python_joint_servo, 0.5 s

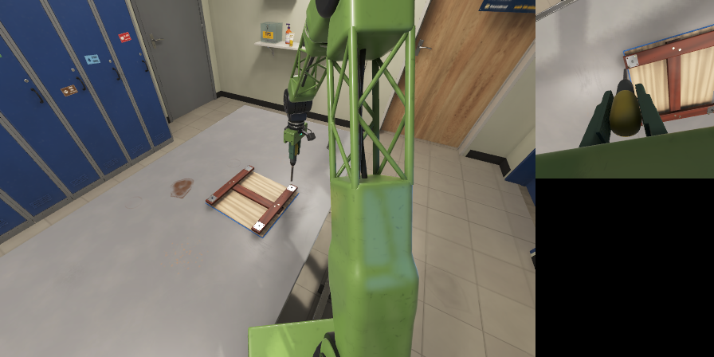R joints -1 31 111 -3 40 133, 767 6 197, -3 -3 -100, -76 65 0, 34. Torso joints 580. Base. Head -5 42. Camera 23 187 748, 74 -7 -67, -9 -100 0
arm.servo_j([-0.018, 0.533, 1.938, -0.048, 0.696, 2.328])
arm.gripper.move(0.034)
torso.move(0.580)
base.move(0.000, 0.000, 0.000)
head.move(-0.089, 0.733)

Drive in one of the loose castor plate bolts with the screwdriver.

arm.servo_j([0.006, 0.554, 1.870, 0.015, 0.808, 2.253])
arm.gripper.move(0.022)
head.move(-0.086, 0.734)
